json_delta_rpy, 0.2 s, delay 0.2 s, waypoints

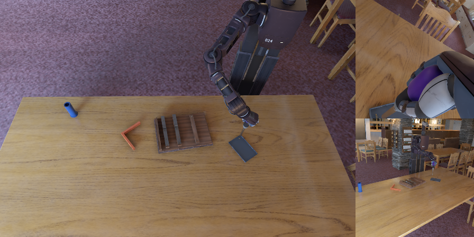R 511 -64 210, -15 0 -99, -3 100 0, 22, tips 14 21 104, 19 54 104, 6 57 105, -8 36 47, -18 35 43. Base. Camera 1162 -314 1180, -52 -9 -85, -21 98 2

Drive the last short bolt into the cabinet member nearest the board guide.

{"arm": {"position": {"x": -4.1, "y": 15.1, "z": -37.8}, "rotation": {"roll": -0.4, "pitch": 0.1, "yaw": 4.6}, "grip": 0.09, "thumb": {"thumb_x": 0.9, "thumb_y": 15.0, "thumb_z": -4.0}, "index": {"index_x": -0.1, "index_y": -5.2, "index_z": -1.5}, "middle": {"middle_x": -0.5, "middle_y": -7.0, "middle_z": -2.7}, "ring": {"ring_x": 0.0, "ring_y": -0.3, "ring_z": 0.0}, "little": {"little_x": 0.3, "little_y": 0.0, "little_z": 0.0}}, "base": {"forward": 0.2, "left": 0.3, "turn_left": 0.0}}
